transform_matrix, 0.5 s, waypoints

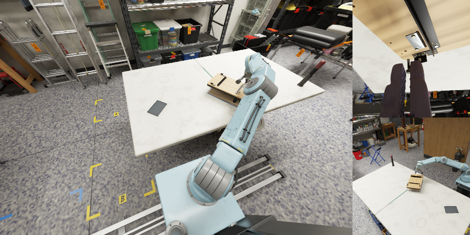R 542 -599 161, 11 -39 -91, 95 32 -3, 7. Base. Camera 11 158 686, 59 -21 -78, -34 -94 0
matrix: -0.306 0.946 0.108 0.542 0.862 0.324 -0.390 -0.599 -0.404 -0.026 -0.914 0.161; gripper: 0.007
base: 0.000 0.000 0.000

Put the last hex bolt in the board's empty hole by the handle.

matrix: -0.306 0.946 0.108 0.543 0.862 0.324 -0.390 -0.599 -0.404 -0.026 -0.914 0.161; gripper: 0.008
base: 0.000 -0.044 0.000
